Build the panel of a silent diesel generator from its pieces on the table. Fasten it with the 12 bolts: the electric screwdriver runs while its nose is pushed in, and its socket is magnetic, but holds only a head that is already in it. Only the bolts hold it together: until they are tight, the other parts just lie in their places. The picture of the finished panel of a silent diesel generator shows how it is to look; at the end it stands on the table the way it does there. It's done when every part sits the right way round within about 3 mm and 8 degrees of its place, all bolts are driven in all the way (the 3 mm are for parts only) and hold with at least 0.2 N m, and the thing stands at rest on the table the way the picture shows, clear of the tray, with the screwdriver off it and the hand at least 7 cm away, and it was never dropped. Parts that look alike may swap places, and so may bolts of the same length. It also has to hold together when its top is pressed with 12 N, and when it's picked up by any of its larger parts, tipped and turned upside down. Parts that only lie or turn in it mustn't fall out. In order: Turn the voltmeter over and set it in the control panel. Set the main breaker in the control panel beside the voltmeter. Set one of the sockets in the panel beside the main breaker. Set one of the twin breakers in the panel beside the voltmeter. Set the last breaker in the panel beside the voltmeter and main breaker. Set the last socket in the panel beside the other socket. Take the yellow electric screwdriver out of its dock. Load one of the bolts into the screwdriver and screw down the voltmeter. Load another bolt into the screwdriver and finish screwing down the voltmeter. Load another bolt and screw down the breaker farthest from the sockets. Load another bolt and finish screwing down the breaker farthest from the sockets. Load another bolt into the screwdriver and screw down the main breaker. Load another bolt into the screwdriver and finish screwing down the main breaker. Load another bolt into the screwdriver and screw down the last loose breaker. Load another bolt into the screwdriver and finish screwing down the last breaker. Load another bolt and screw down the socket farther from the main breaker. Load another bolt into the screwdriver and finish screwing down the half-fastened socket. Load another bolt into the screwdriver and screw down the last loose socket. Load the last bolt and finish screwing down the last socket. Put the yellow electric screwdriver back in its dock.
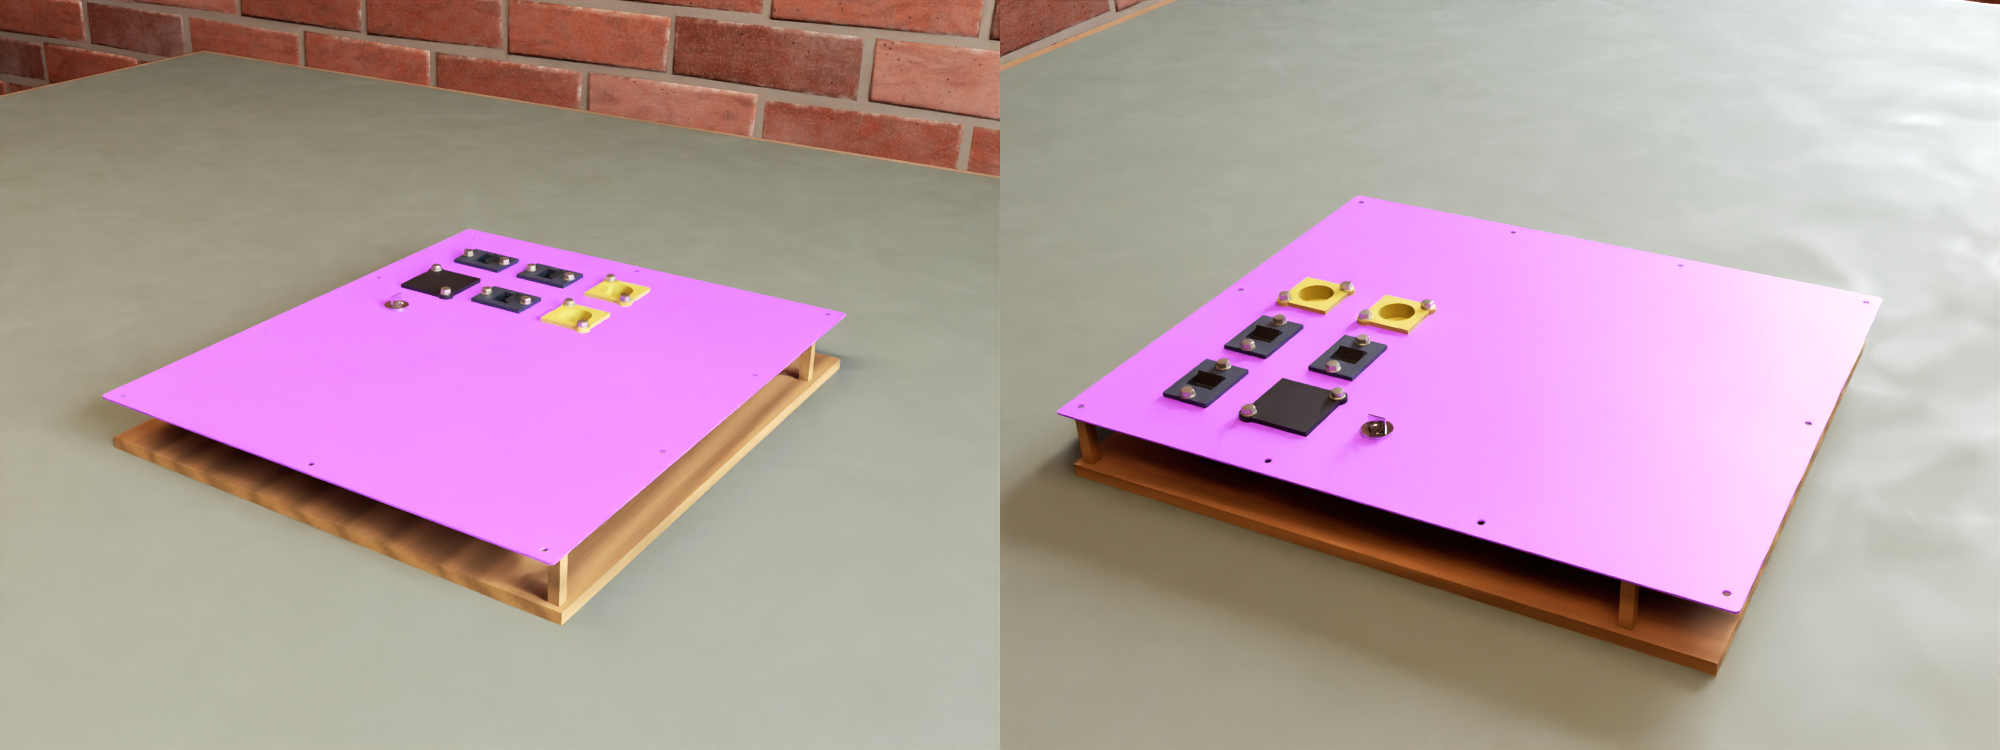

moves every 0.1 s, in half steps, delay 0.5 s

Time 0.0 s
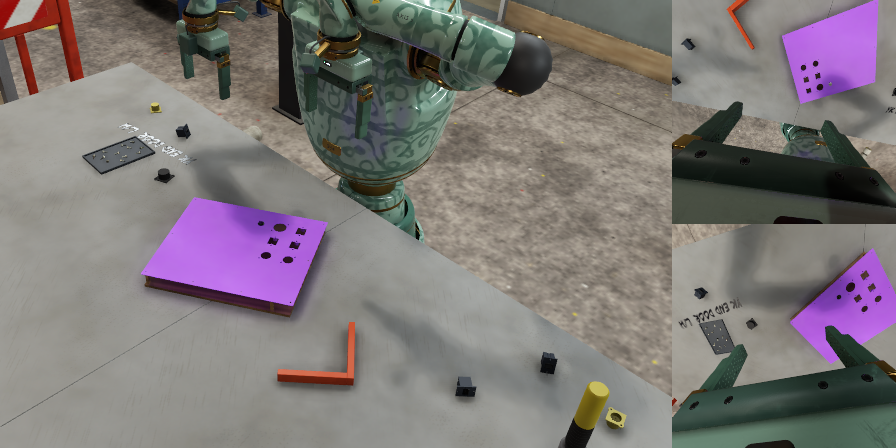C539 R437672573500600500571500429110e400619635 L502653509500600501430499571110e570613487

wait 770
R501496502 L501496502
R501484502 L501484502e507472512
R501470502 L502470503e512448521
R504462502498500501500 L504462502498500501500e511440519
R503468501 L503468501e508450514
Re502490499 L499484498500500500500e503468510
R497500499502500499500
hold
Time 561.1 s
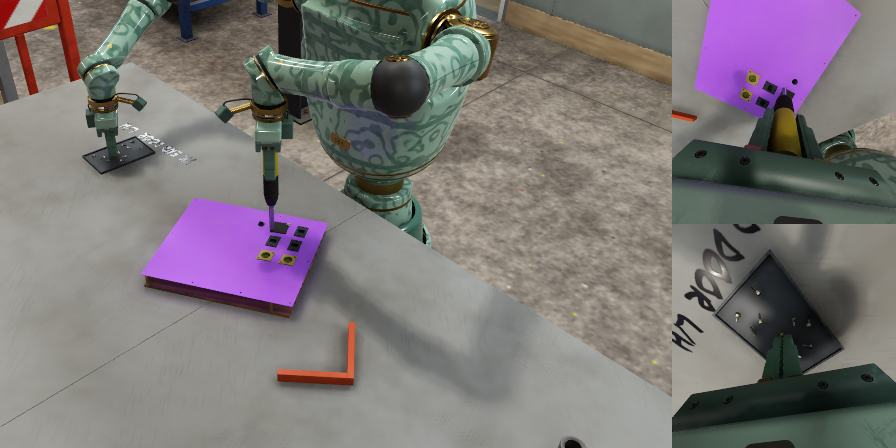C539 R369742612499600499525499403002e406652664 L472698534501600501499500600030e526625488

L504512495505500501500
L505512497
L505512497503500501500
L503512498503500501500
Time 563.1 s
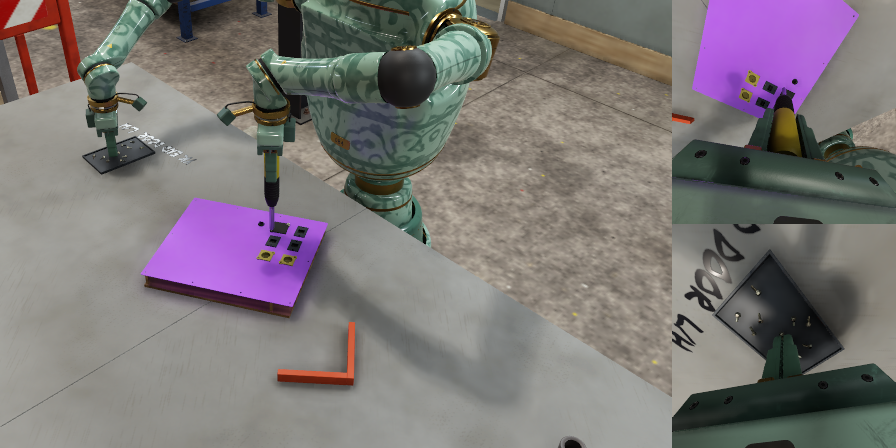C539 R369742612499600499525499403002e406652664 L473698532500600504499496600030e528621488

L501512502499500498500
hold
hold
hold
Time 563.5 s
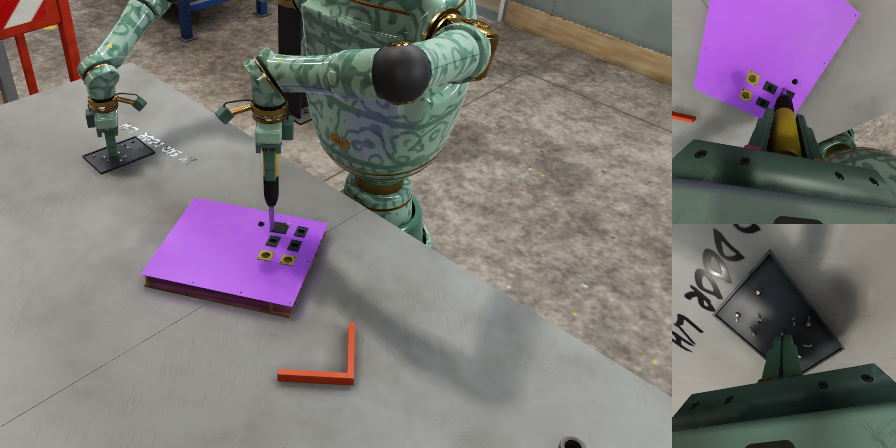C539 R369742612499600499525499403002e406652664 L472698533501600501499499600030e526620489

hold
hold
hold
hold
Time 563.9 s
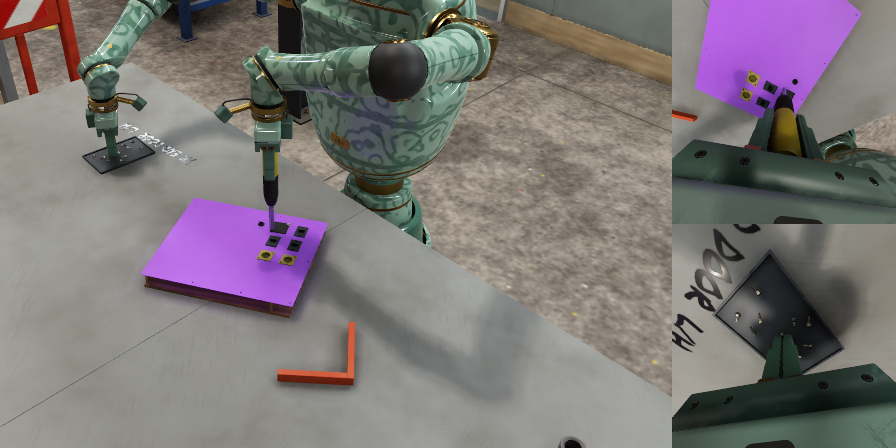C539 R369742612499600499525499403002e406652664 L472698534502600500499500600030e525619490

hold
hold
hold
hold
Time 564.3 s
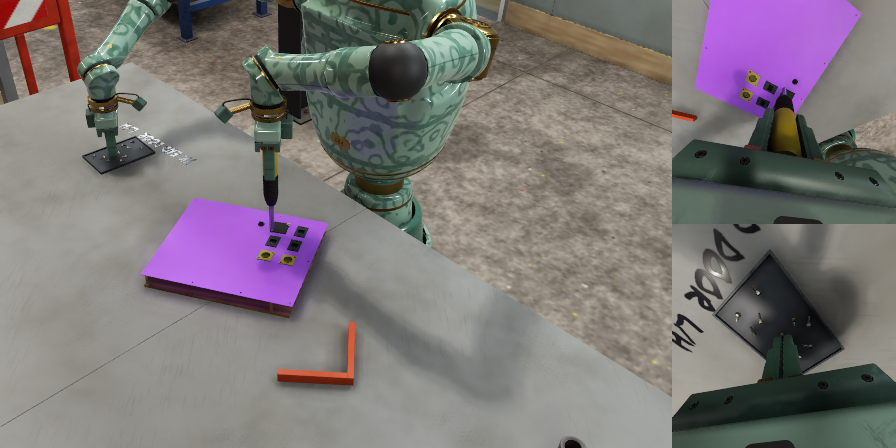C539 R369742612499600499525499403002e406652664 L472698534502600500499500600030e525619490

hold
hold
Le498494504
Re500500500
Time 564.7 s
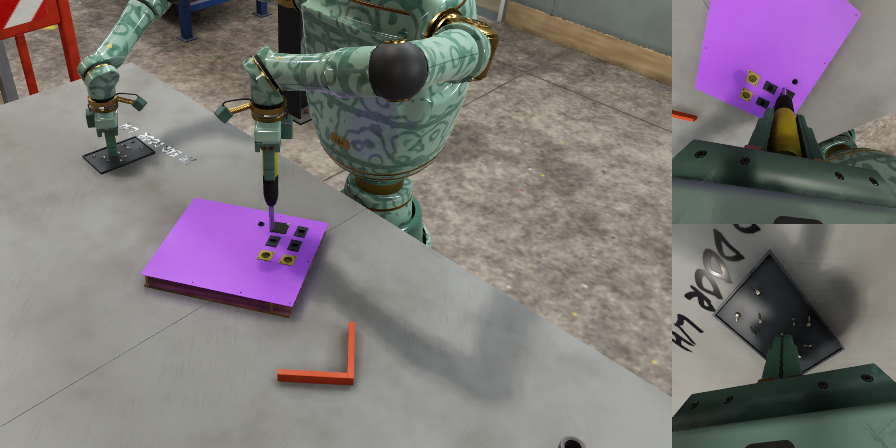C539 R369742612499600499525499403002e406652664 L472698534502600500499500600030e525619490

hold
hold
L503512501499500498500
L502510503
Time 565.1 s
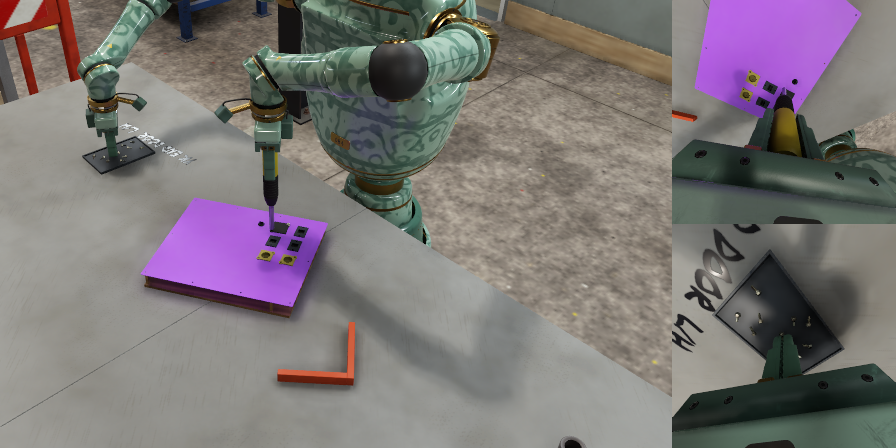C539 R369742612499600499525499403002e406652664 L472698534502600500499500600030e525619490

L500510504496500498500
L499512503497500495500
L501512502498500497500
L501512502496500498500
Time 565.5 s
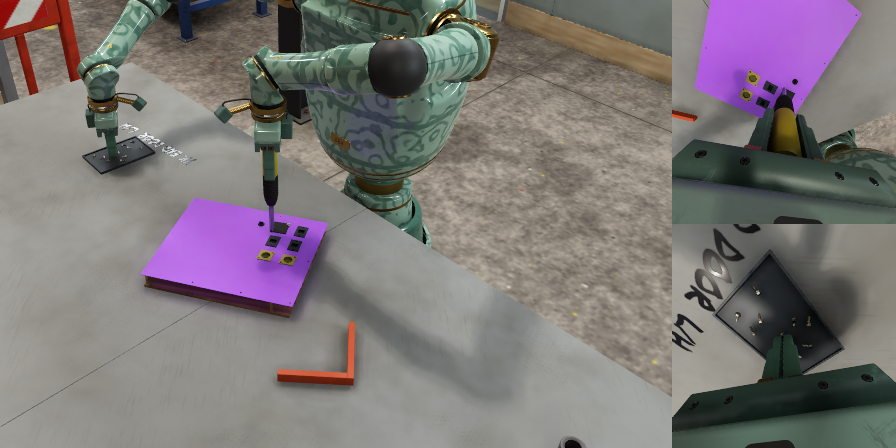C539 R369742612500600499525499403002e406652664 L472698534502600500499500600030e525618491

hold
hold
L503512498
hold
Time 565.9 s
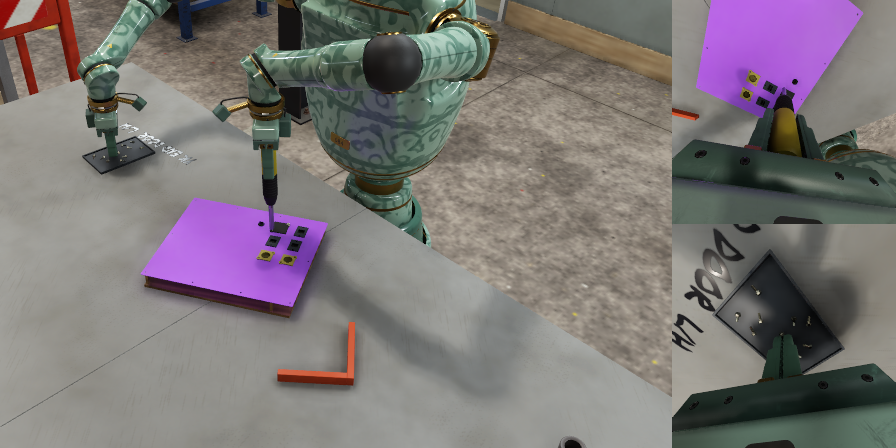C539 R369742612499600499525499403002e406652664 L472698534503600498499502600030e523617492

hold
L503514498
hold
L503512498
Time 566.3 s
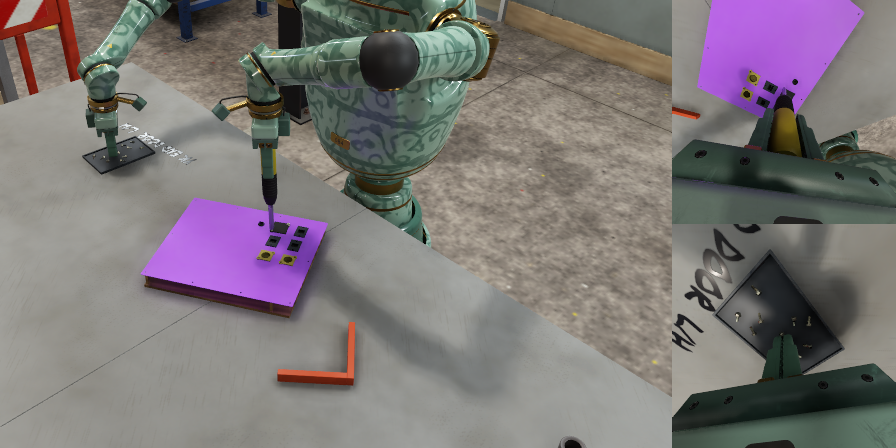C539 R369742612499600499525499403002e406652664 L471698535504600497499503600030e521617493

hold
hold
L503512498502500499500
L505512497
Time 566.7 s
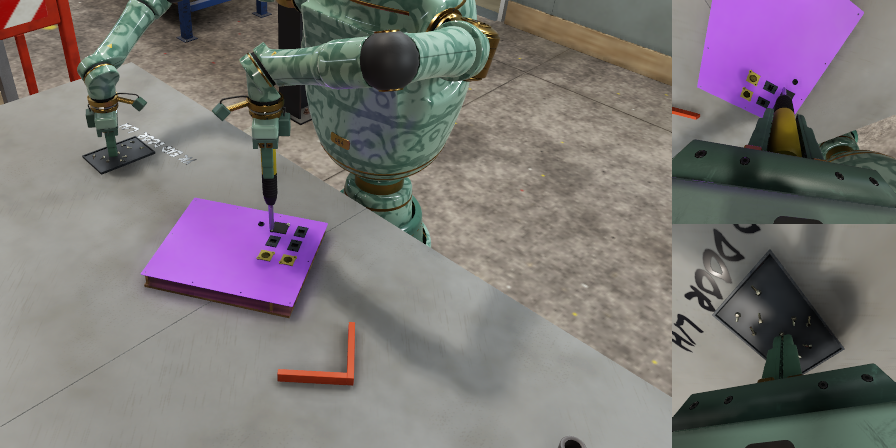C539 R369742612499600499525499403002e406652664 L471698535504600497499503600030e522617493

L505512497503500501500
L507512496503500501500
L506512494504500500500
L504512495504500500500
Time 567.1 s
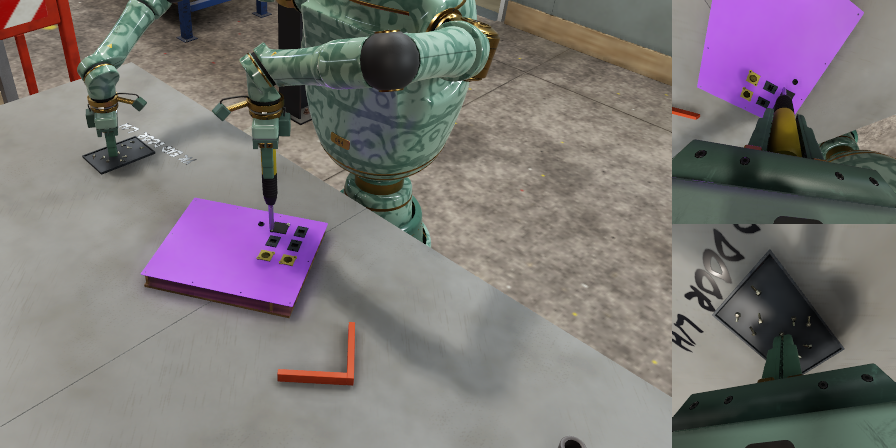C539 R369742612499600499525499403002e406652664 L472698535504600497499503600030e522617493

hold
hold
hold
hold
